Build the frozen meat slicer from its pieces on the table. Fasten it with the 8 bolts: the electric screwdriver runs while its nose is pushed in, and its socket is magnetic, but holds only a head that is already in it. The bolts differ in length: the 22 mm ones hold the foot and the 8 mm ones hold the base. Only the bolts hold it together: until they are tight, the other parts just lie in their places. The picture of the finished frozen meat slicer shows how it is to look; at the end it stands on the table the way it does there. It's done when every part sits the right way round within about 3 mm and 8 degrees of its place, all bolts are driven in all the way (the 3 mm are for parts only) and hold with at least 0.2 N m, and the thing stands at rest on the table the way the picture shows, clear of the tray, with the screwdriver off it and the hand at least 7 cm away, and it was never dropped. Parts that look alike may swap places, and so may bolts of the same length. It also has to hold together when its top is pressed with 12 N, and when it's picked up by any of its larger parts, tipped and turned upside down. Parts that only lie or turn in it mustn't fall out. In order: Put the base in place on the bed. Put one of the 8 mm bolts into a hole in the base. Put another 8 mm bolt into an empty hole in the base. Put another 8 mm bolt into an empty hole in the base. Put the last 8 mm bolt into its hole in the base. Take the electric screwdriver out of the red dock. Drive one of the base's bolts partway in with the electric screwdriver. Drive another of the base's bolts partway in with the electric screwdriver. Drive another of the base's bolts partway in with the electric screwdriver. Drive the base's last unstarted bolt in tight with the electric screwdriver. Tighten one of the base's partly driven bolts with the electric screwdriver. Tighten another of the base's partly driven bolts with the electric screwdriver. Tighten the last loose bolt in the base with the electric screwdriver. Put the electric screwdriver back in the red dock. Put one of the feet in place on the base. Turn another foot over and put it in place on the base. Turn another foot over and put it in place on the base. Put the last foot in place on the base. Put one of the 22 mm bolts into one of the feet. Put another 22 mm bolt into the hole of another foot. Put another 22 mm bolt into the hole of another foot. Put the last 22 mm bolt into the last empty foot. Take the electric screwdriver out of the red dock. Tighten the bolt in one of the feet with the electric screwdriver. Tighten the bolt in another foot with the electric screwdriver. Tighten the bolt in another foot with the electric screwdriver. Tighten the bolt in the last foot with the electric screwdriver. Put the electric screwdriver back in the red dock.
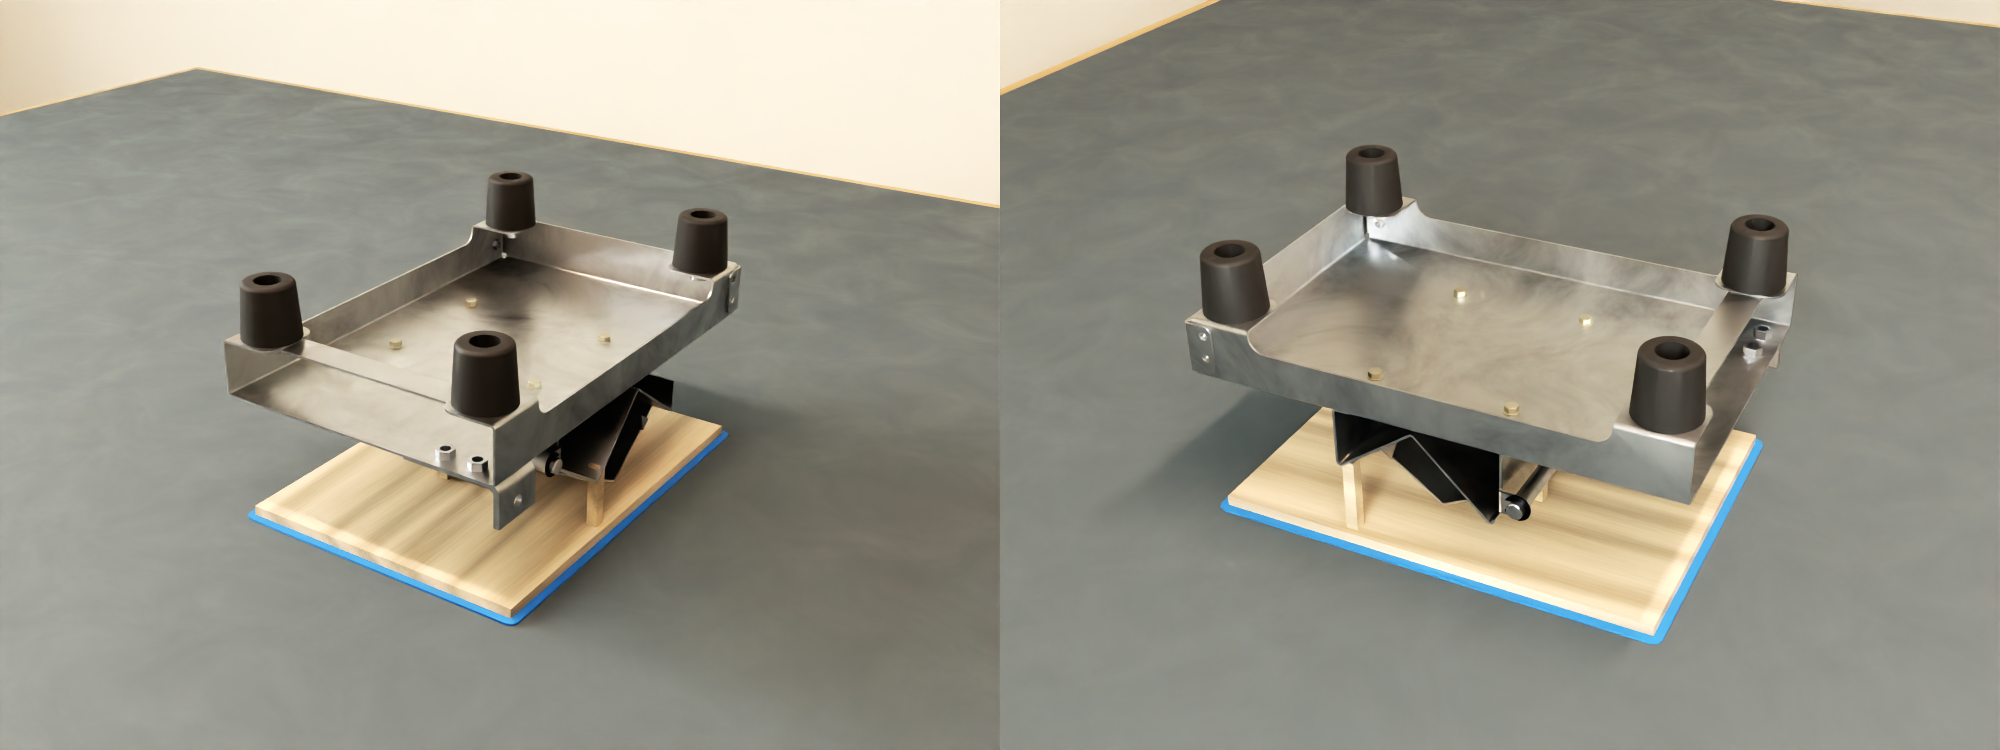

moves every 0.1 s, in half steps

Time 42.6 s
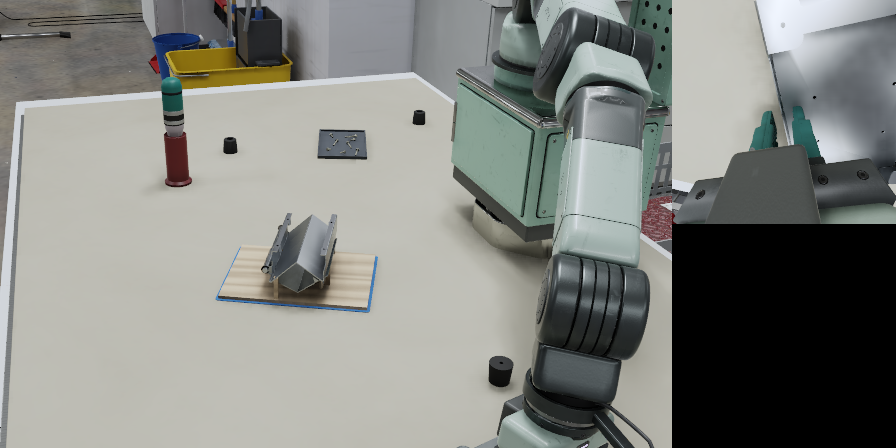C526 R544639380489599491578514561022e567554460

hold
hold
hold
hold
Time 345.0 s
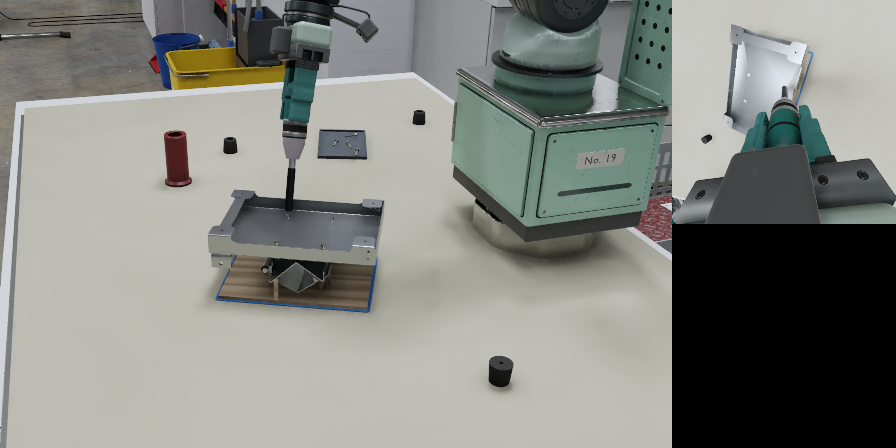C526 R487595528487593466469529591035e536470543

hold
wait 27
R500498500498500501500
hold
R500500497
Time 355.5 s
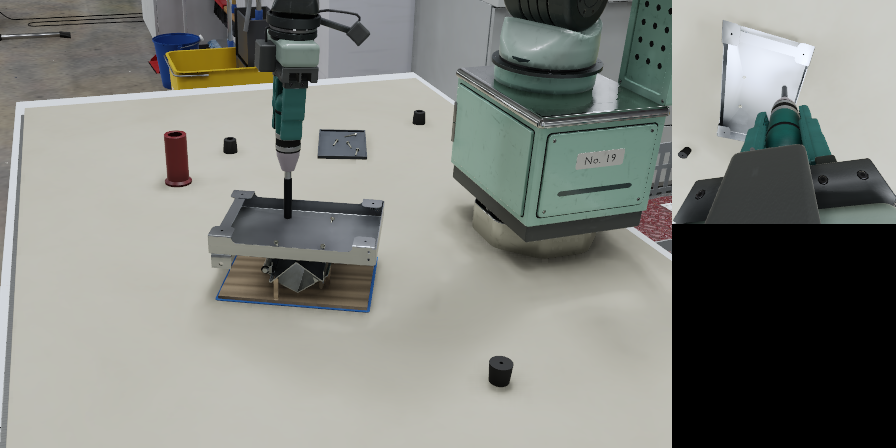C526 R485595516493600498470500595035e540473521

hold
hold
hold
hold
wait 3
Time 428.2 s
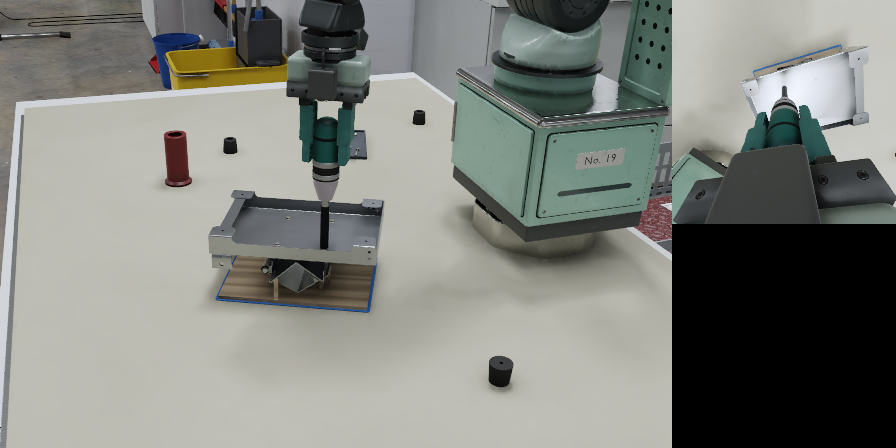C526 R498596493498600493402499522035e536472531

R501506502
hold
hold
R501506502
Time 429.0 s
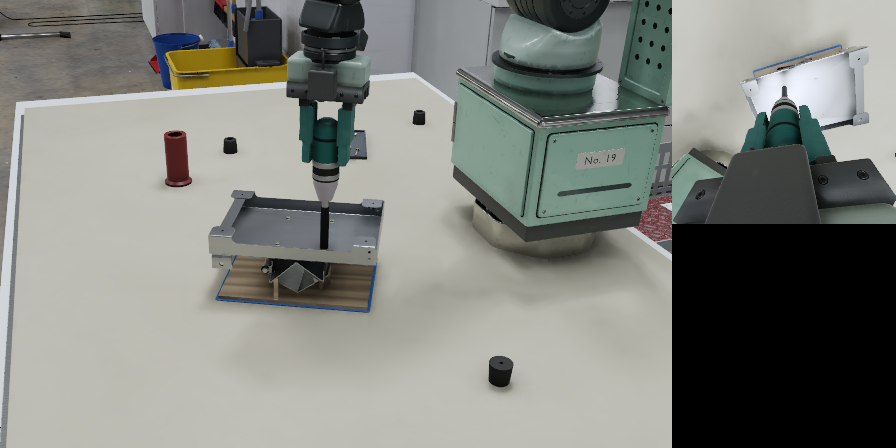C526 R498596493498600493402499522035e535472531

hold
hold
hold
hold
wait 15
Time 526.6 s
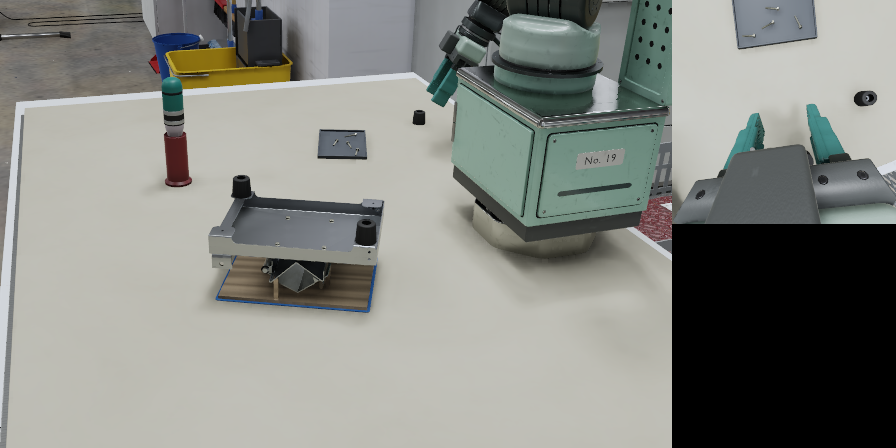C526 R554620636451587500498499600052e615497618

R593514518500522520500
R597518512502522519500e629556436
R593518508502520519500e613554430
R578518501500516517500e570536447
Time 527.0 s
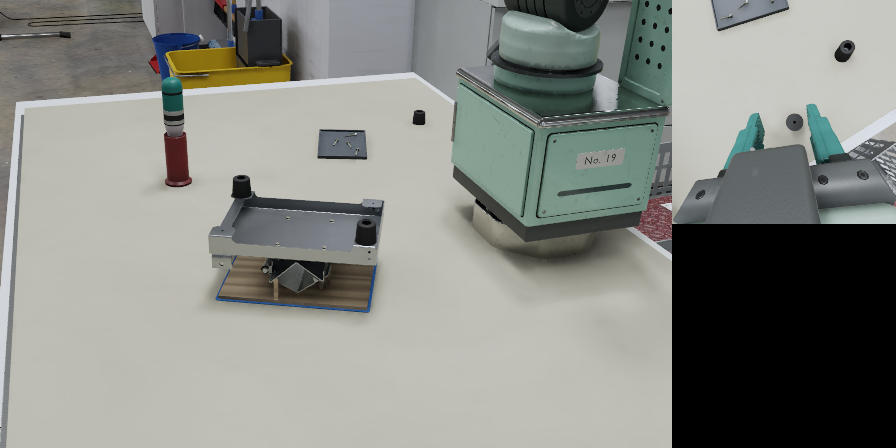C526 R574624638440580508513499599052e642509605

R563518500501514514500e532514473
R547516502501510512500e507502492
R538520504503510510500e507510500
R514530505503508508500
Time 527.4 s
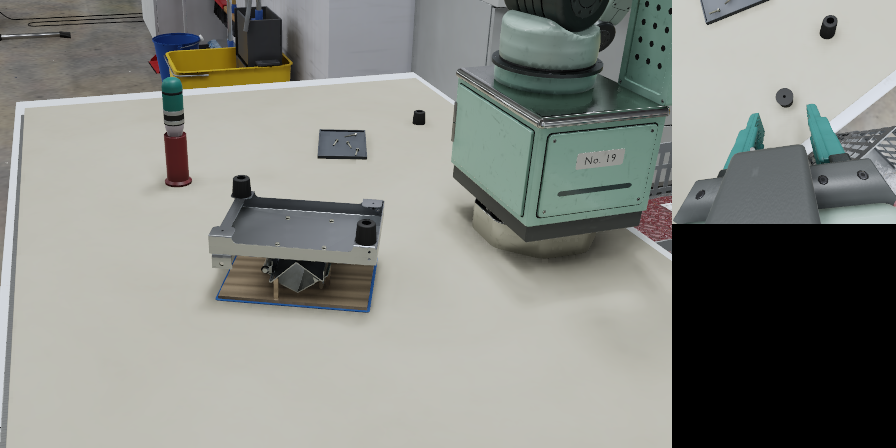C526 R583628639434574514521500598052e647512601

R493540508501506504500
R483534508
R484522505
R490510503
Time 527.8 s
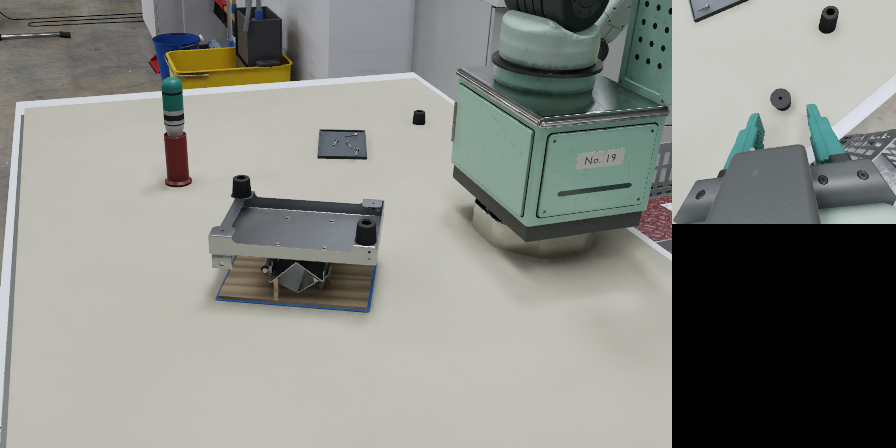C526 R580634640434573515522500597052e650520604

hold
R500500500
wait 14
R500500500500500500490
R496504501
R487510500
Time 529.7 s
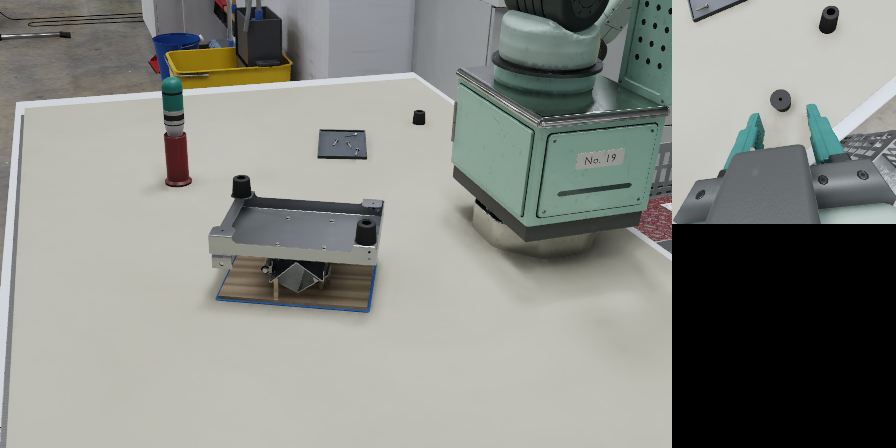C526 R580635640434573515523500597051e650521604

R480518500
R476522501
R478522504
R481520504
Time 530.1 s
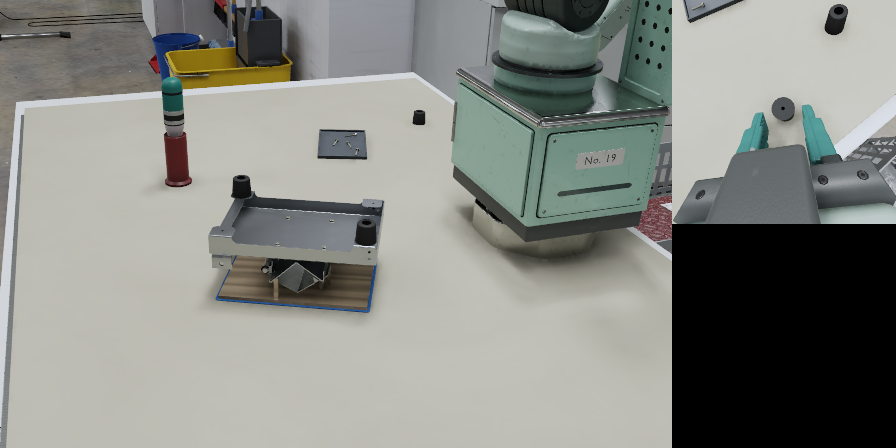C526 R575639640434573515523500597042e650527606

R485518504
R487514502
hold
hold
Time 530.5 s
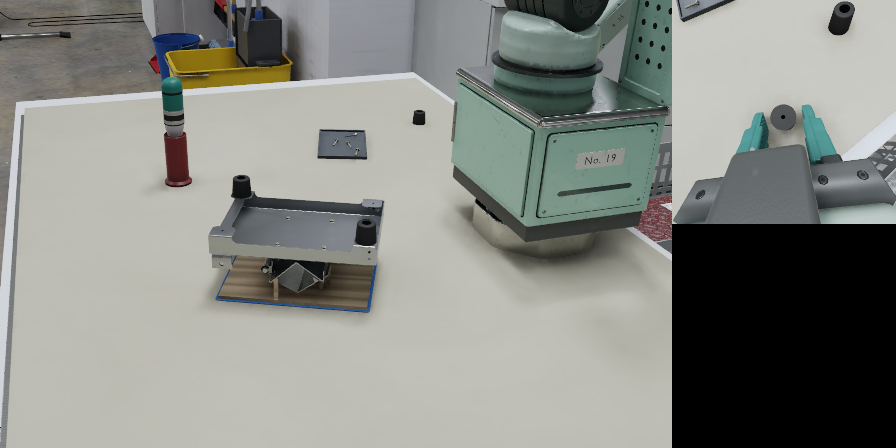C526 R573642641434573515522500597042e650531608

R500500500500500500460
R500500500500500500460
R500500500500500500460
R500500500500500500472
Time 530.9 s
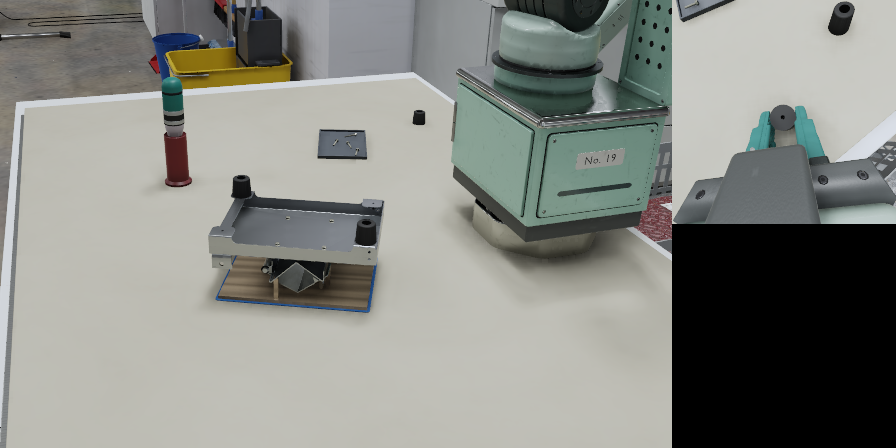C526 R573642641434573515522500597027e650531608

hold
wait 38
R500496500
R500486500499500496500
R500480500499500488500
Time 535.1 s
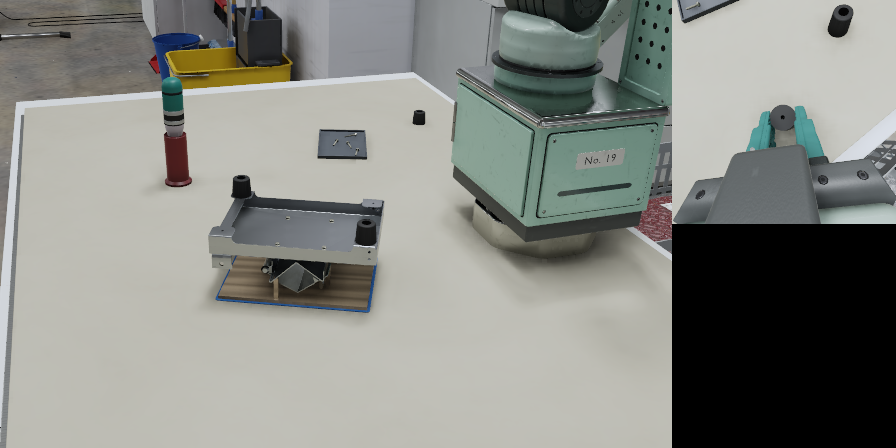C526 R573640641435575515522500597026e650529608

R500484500496500478500
R502492499494500472500
R502498499492500466500
R500500500491500464500
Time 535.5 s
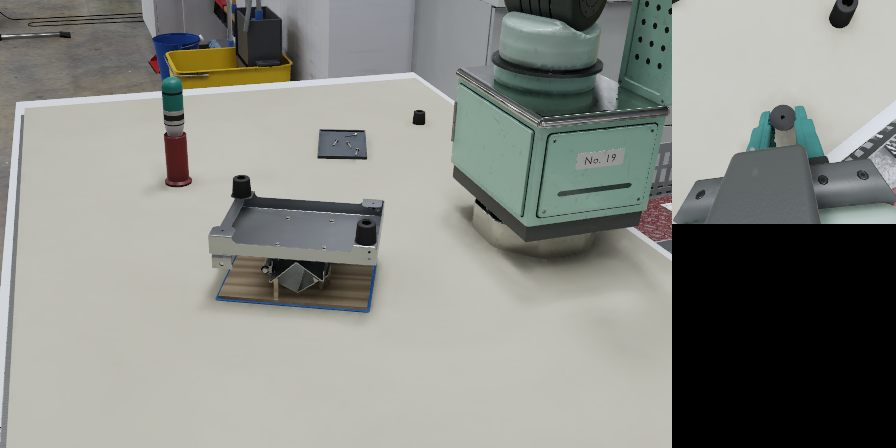C526 R573639641453587511523500597026e638517615

R500500500491500462500
R500502500491500462500
R500502500491500462500
R500500500491500462500
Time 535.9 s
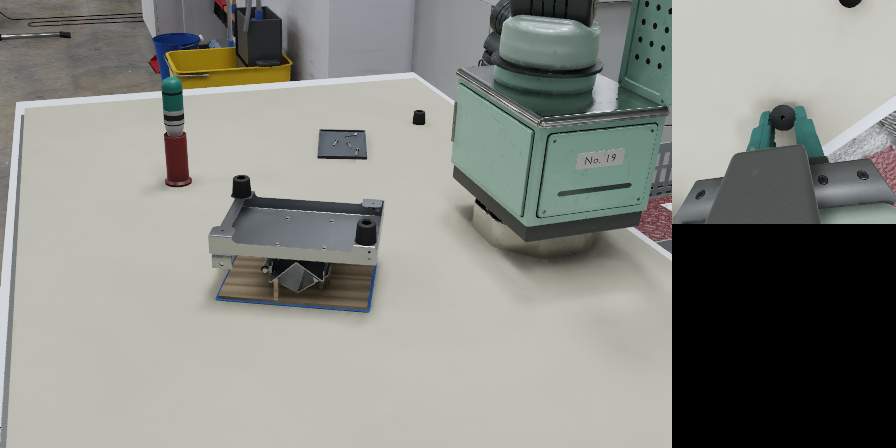C526 R573639641478597505522500597026e610504625

R500500500492498466500
R500500500493498468500
R500500500493500468500
R500500500493500468500
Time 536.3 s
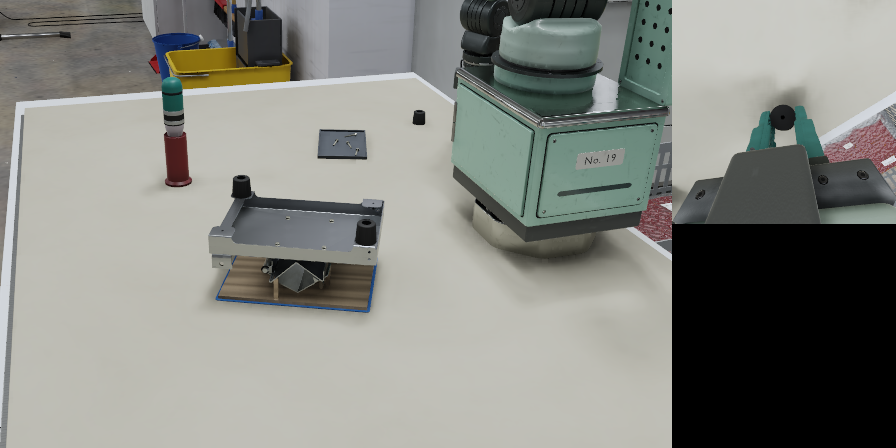C526 R573639641501600500522500598026e572499627

R500502500492500466500
R500502497491500464500
R500500500491500462500
R502502499493500460500
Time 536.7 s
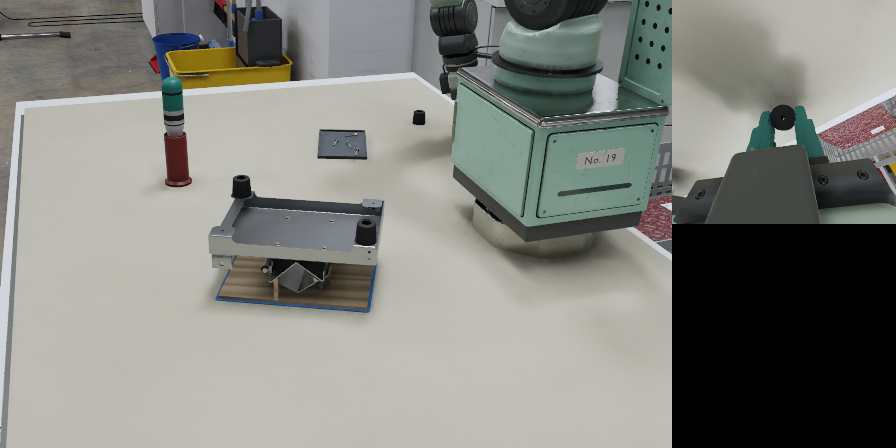C526 R573639641527596494522500597026e533509617

R500502500493498460500
R502502499491498462500
R502502499491500464500
R502502499492500466500
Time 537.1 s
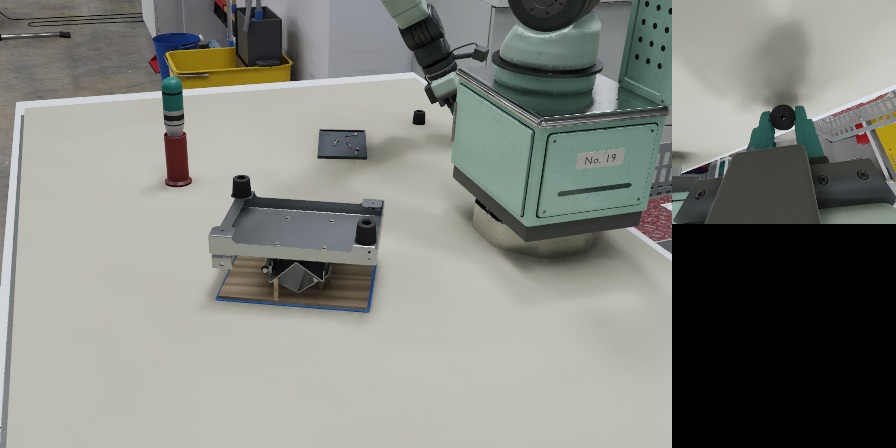C526 R573639641551585489522500598026e509528604

R500502500494500469500
R500504500495500474500
R500510500496500481500
R502518499497500490500
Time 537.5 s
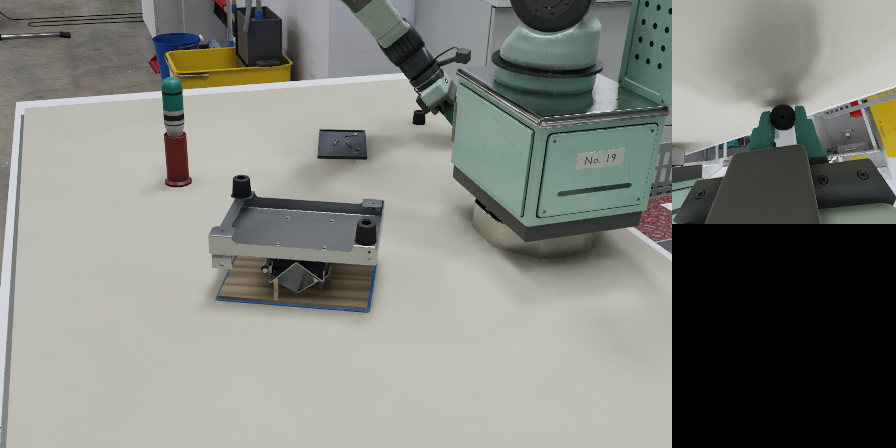C526 R573640641565575486522499598026e501543596

R502518499499500496516
hold
R500504500
hold
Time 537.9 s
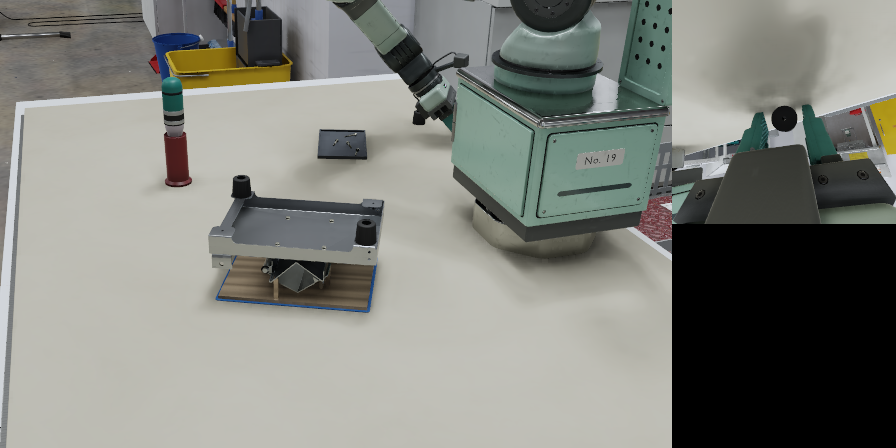C526 R573642641566574486522499598042e501546596

hold
hold
hold
hold
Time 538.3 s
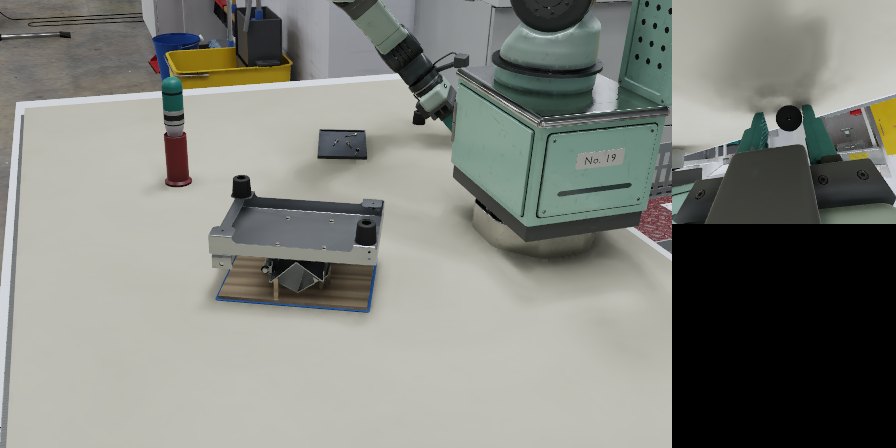C526 R573642640566574486522499598042e501546596

hold
hold
hold
hold
R500500500501500504500
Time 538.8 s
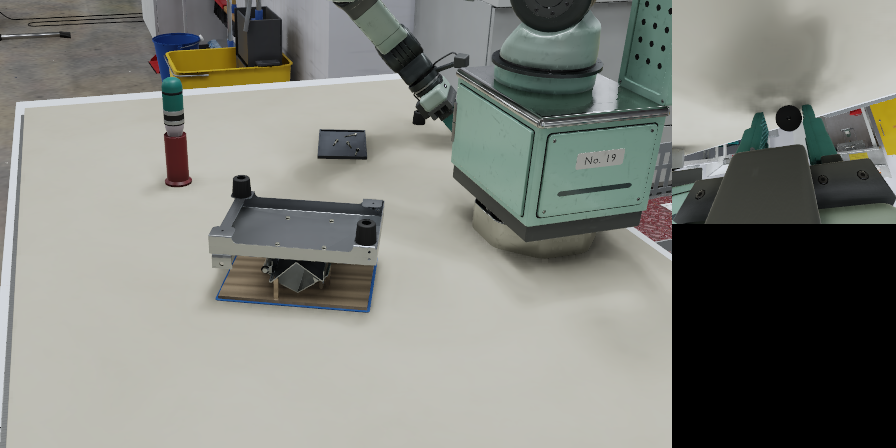C526 R573642640566574486521499598042e501546596

R500500500501500512500
R498498501504500519500
R498496501506500525500
R498496501507500532500
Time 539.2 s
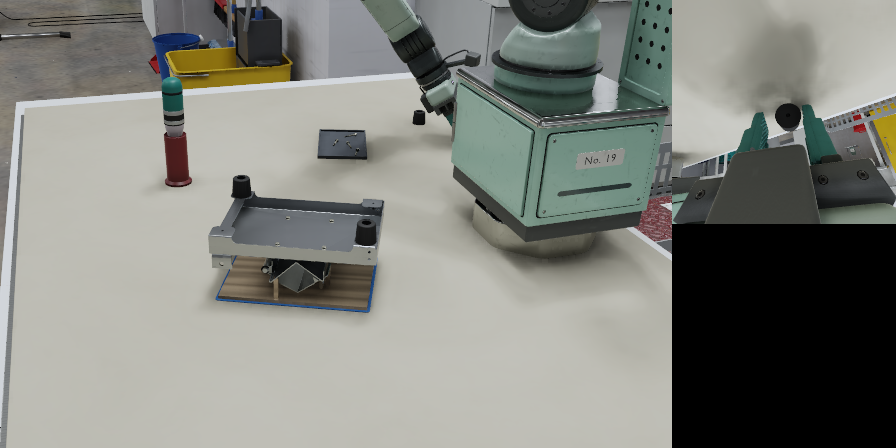C526 R573642641554584489522499598042e505536601

R498498501508500537500
R500498500509500538500
R500498500509500538500
R499498498508500537500
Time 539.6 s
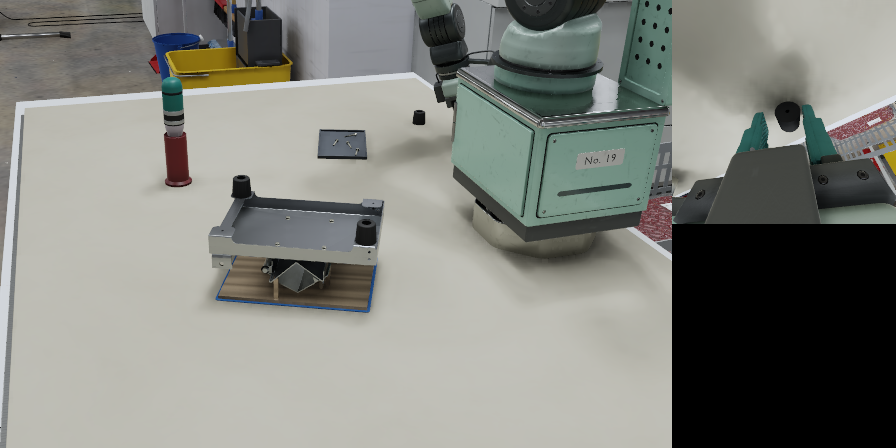C526 R573642641529596494522499598042e524516615

R500498500508500537500
R500498500508500537500
R498498501508500534500
R501498502507500532500
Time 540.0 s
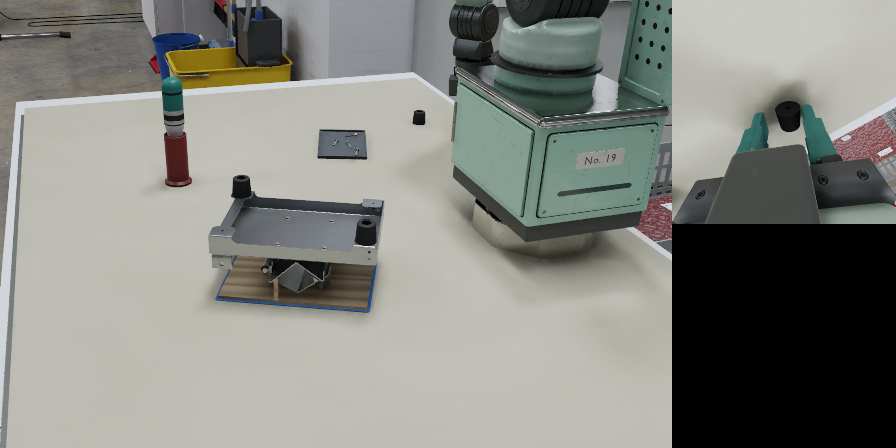C526 R573641641504600500522499598042e560503627

R500498500507500532500
R500500500507500532500
R498500501506500535500
R500502500506502538500
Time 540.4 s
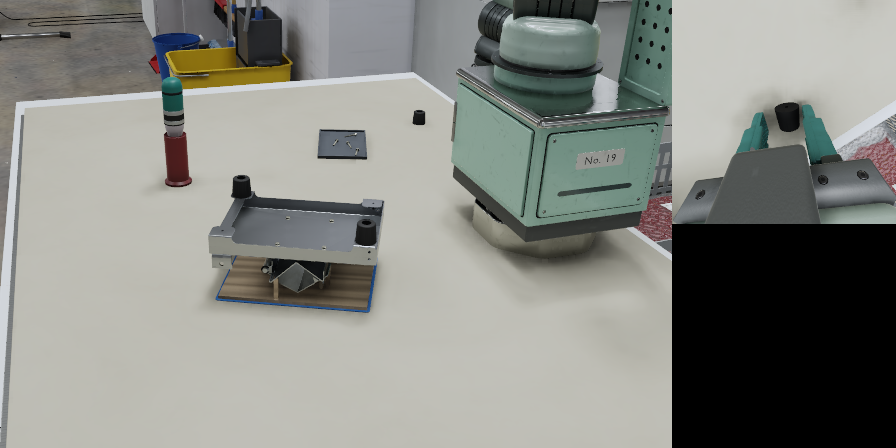C526 R573641641481598505522499598042e598504628

R500502500509502538500
R499502498510500540500
R499502498508500541500
R500502500507500540500
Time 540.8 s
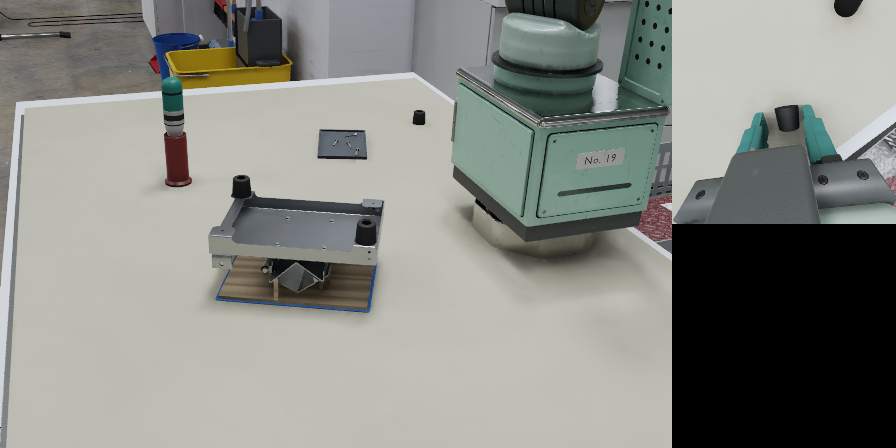C526 R573642641455588511522499598042e631516620

R500502500508500537500
R500502500508500534500
R499502498506500531500
R499502498505500526500e545550464
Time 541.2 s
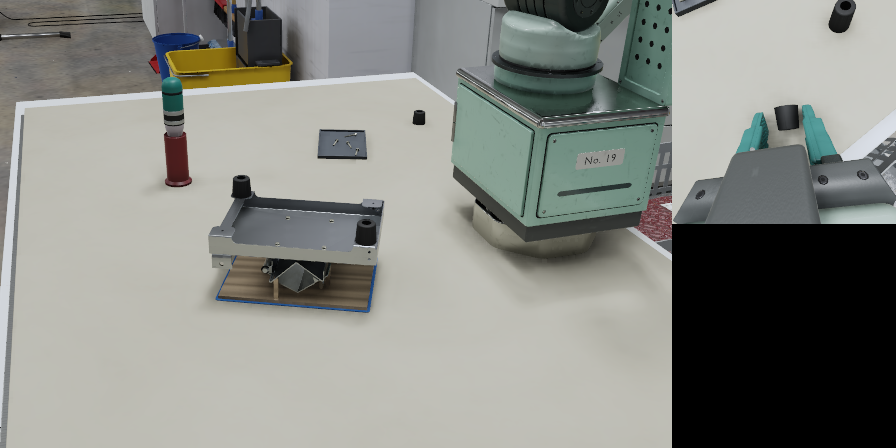C526 R573642641435575515522500598042e649529609

R499502498504500519500
R500502500502500513500e511518492
R500502500502500509500e500506500
hold
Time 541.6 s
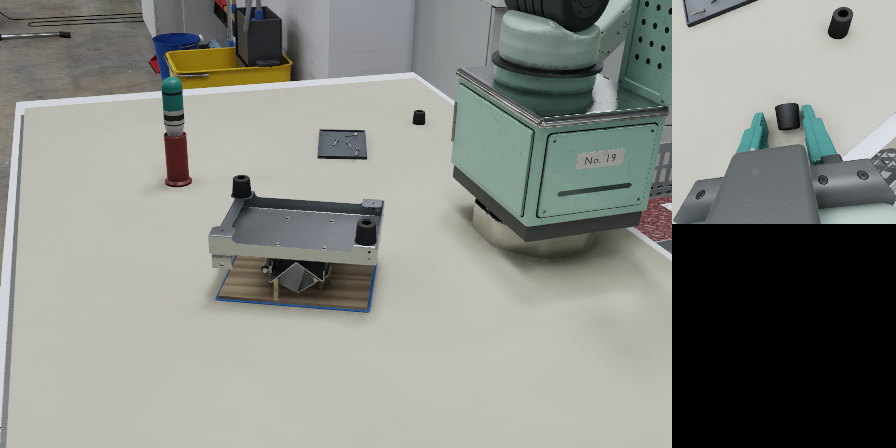C526 R573642641429568516522500598042e653534606

hold
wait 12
R500500500500500500460
R500500500500500500460
R500500500500500500460
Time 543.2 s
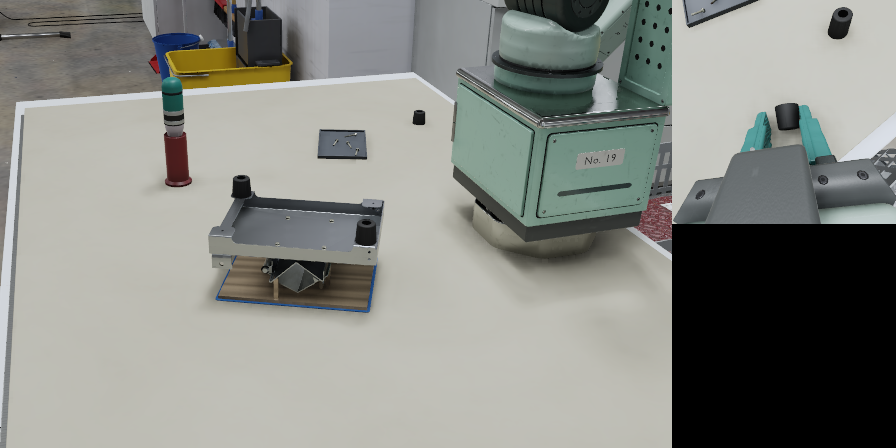C526 R573642641429568516522500598028e653534606

R500500500500500500464
hold
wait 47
R499496498
R496482498
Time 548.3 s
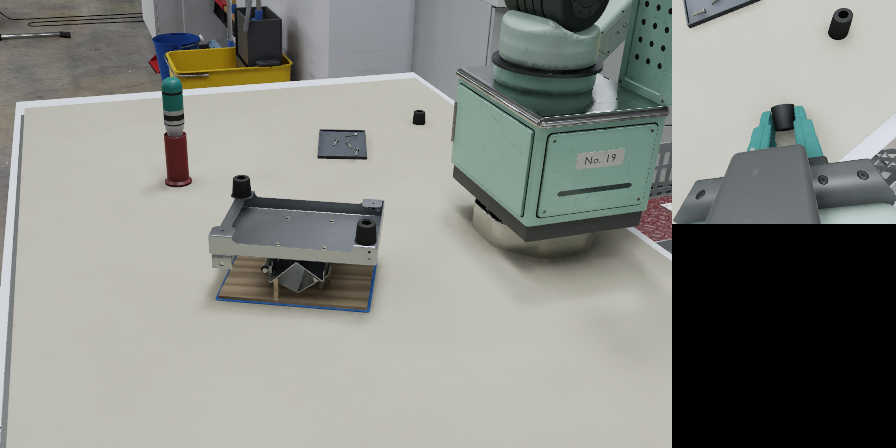C526 R573642641429568516522500598025e653534606

R490466497500498497500
R470464490498488491500
R447472482498480484500
R429480476500474480500
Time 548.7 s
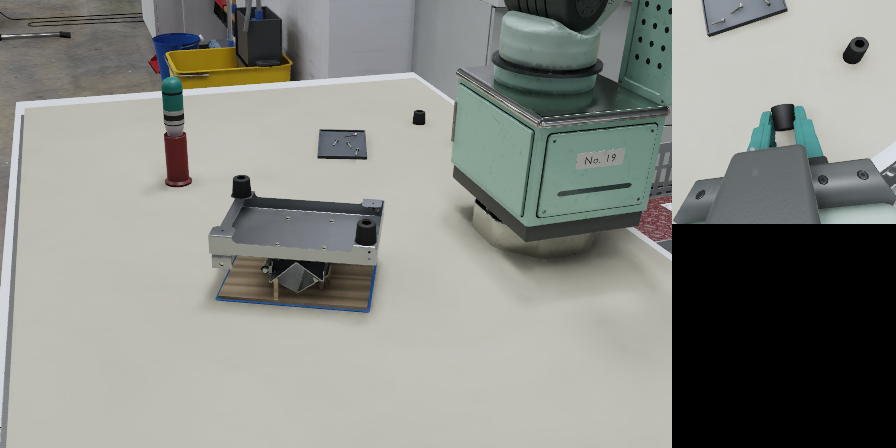C526 R565635638433574509512499599025e646525611

R422486473499472478500
R420486470498470477500
R420488467499470476500
R426488461502470476500
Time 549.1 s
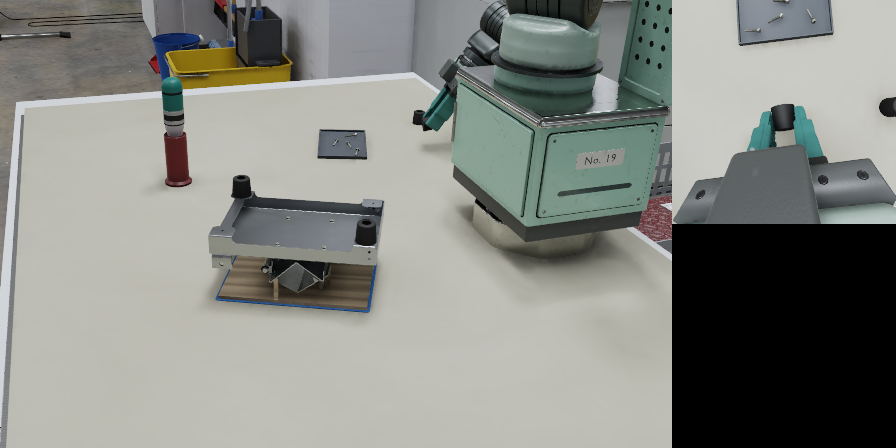C526 R548632632446584496491499600025e622513624

R429488458505470476500
R434486455505470476500
R435486454506472478500
R434488449506472478500
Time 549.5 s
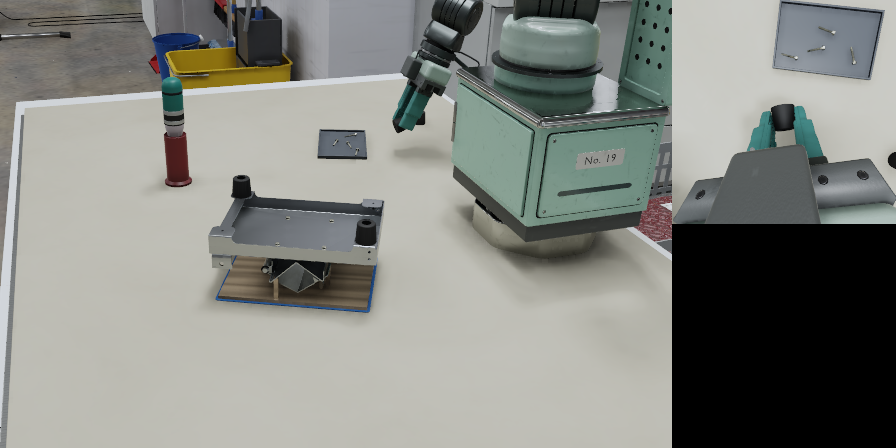C526 R533629622463592490470498595025e592502628

R435488446508470477500
R440486443509470478500
R444486439510470480500
R450488440511472482500
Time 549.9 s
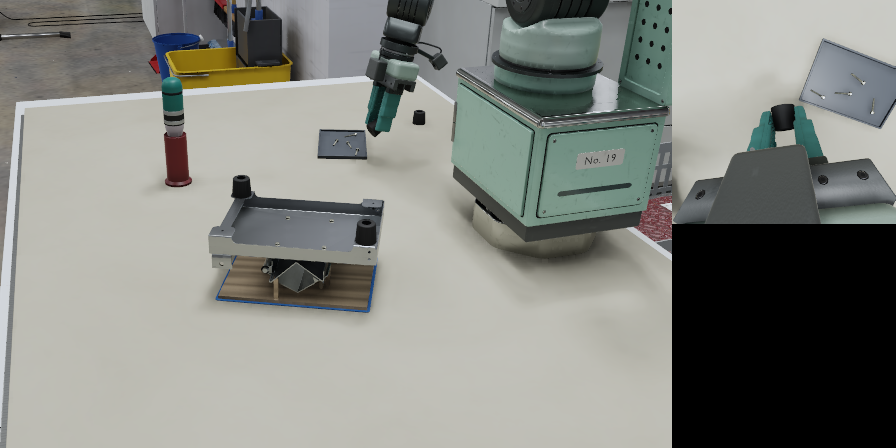C526 R521627610480597490449499586025e558492618

R450490440511472482500
R458490441511474482500
R463490440512474483500
R464488435515472484500
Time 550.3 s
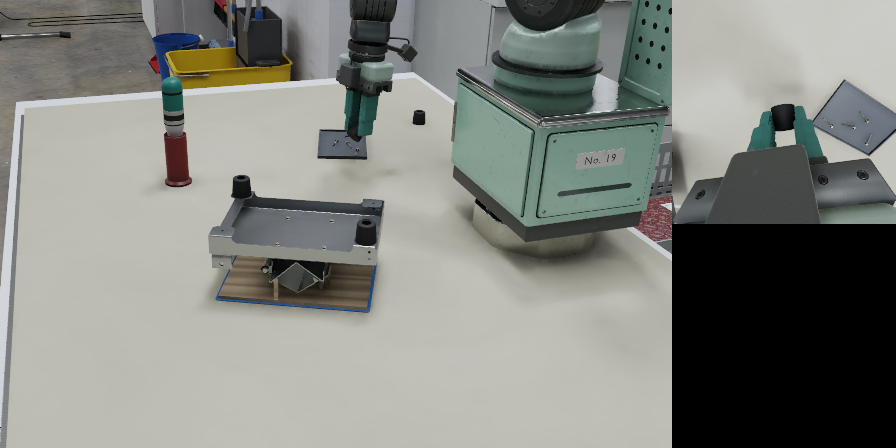C526 R512625597493600496434499575025e532486595

R467488430515470484500
R470488427518470484500
R473488428519470486500e452500339
R477488422519470486500
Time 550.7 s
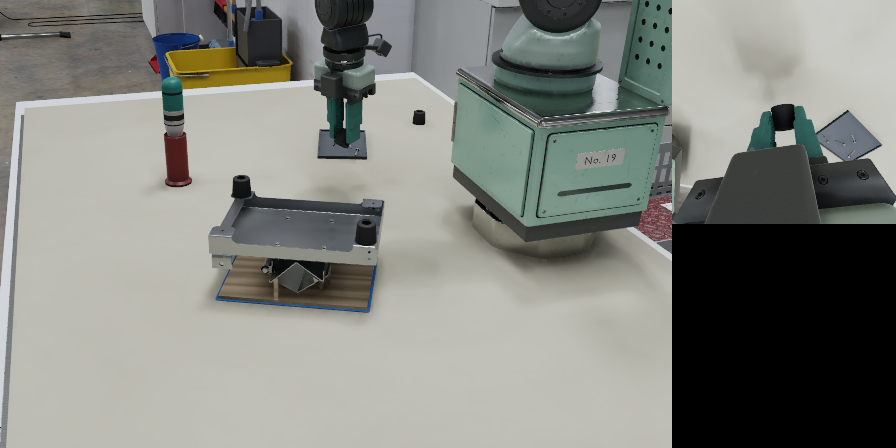C526 R506622582504600508419498559025e517485562

R481488422519470486500
R483490420520470487500
R487490420522470489500
R493488420521470492500
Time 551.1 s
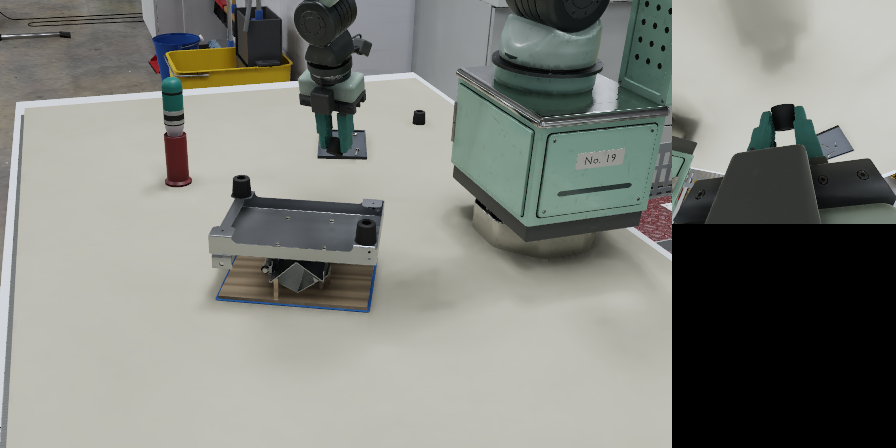C526 R503619566509596525408498540025e517488527

R496488421521468492500
R499488426521470492500
R505488424522470493500
R510488423524470495500
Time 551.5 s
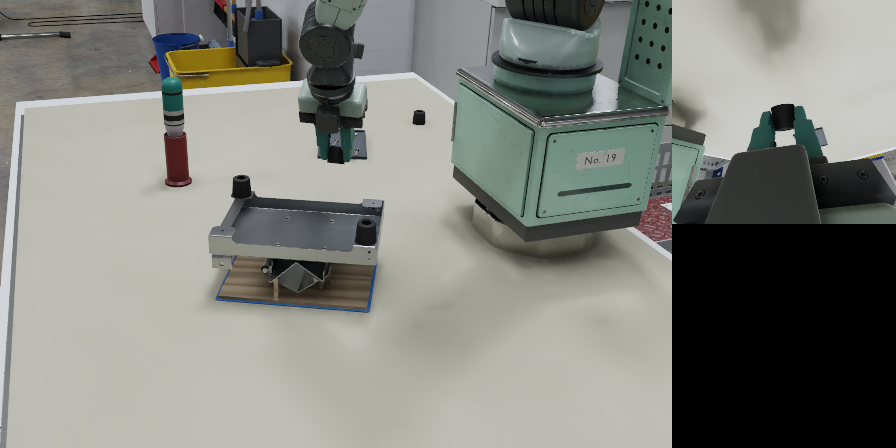C526 R503617549507591541402499519025e530494499

R512488423525470496500
R515488426523470498500
R519490428522470499500
R522490429523470500500
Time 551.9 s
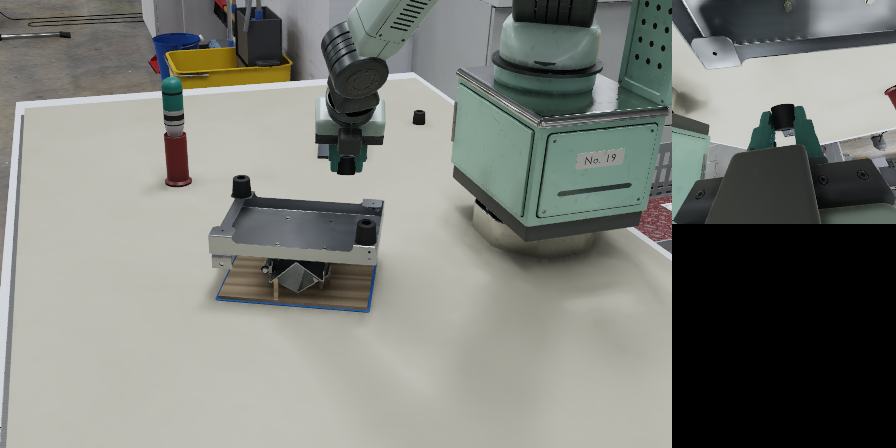C526 R507614534497582556400499497025e551501479

R526488431524472502500
R529488436522472503500
R530490443520474503500
R526498451517478502500
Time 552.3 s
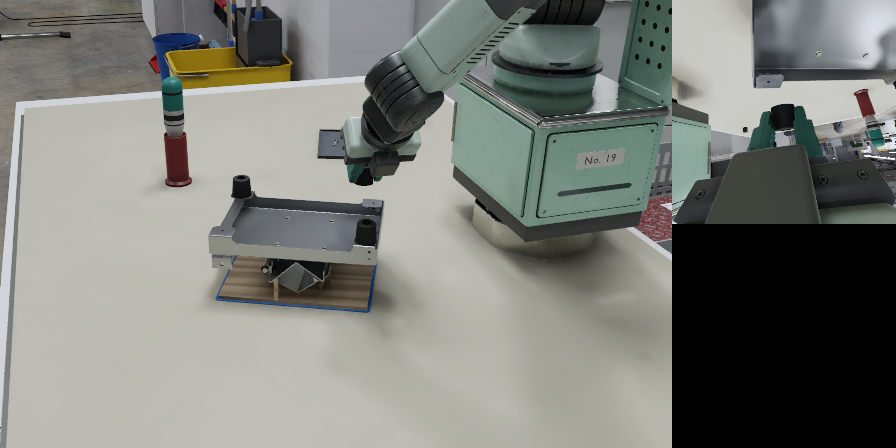C526 R513612520483573567403499477025e574508469

R520508460516482501500e567542480
R515516474511488502500
R506524488
R500522497500498500500
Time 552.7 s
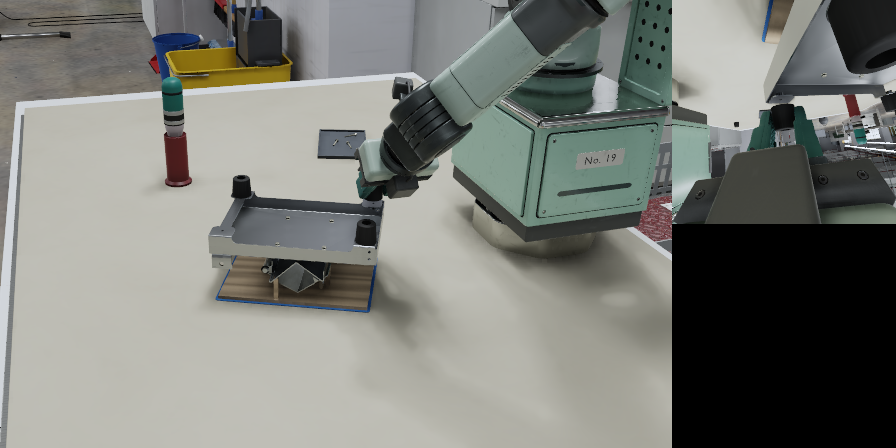C526 R515616516478568570405499470025e584516466

hold
R500502500
hold
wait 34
R500502500
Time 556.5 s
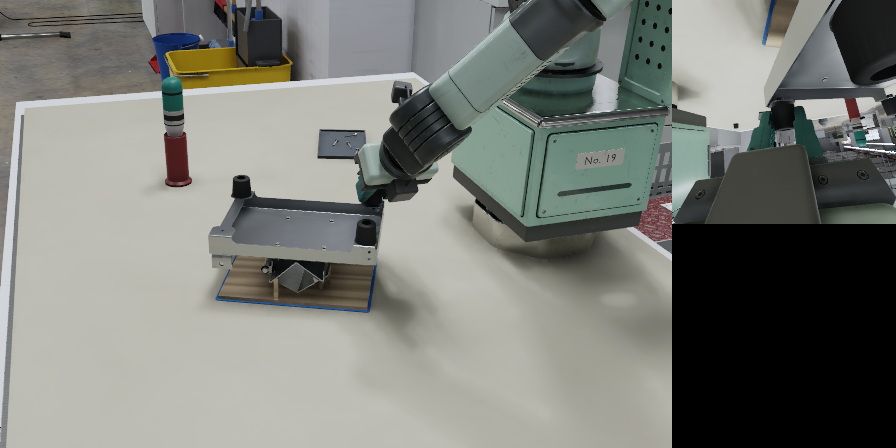C526 R515616516477568570405499470025e583517465

hold
R501502502
R501502502
hold
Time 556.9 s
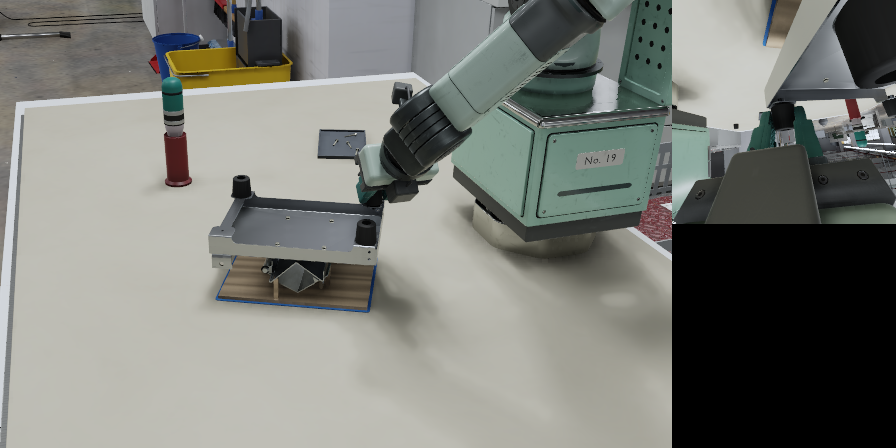C526 R515617516477568570405499470025e583517465

hold
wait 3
Re470474510
hold
hold
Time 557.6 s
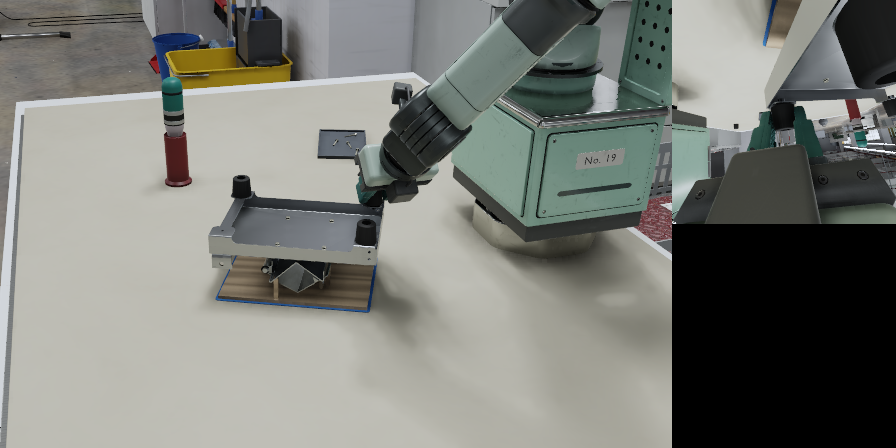C526 R515617516477568570405500470025e579514466

hold
R502502499
hold
hold
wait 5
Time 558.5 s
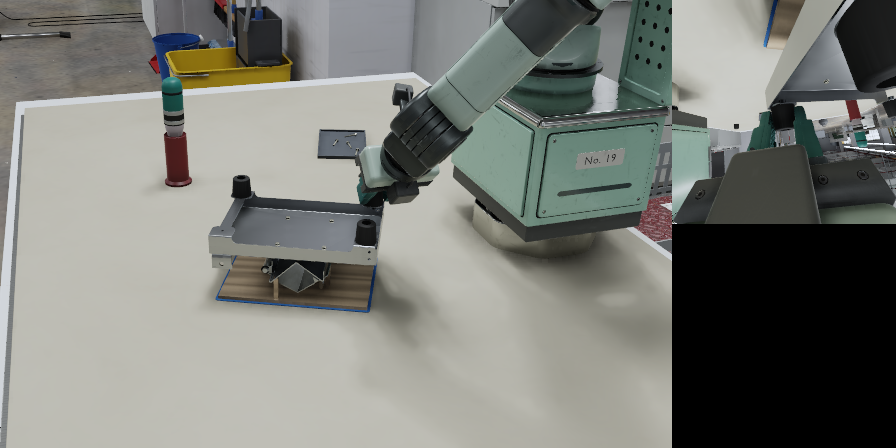C526 R515617516477568570405499470025e580514466

Re482486506
hold
hold
hold
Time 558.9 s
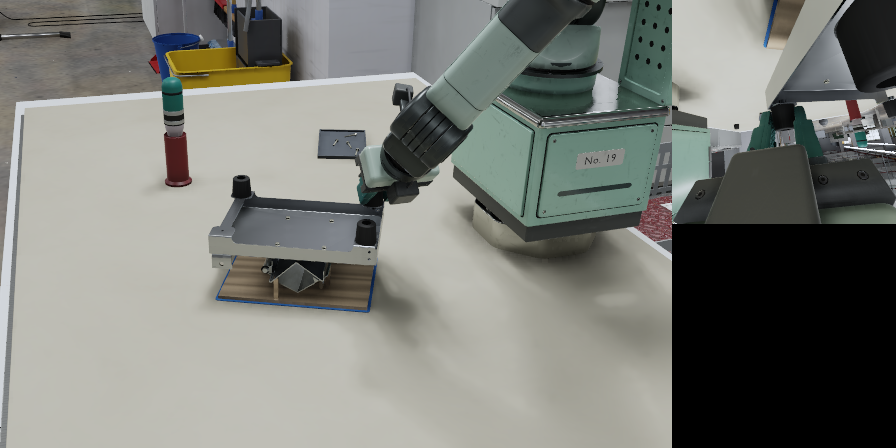C526 R515617516477568570405499470025e577512467

hold
R500502500
hold
R500502500
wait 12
R500500500500500500517
hold
hold
hold
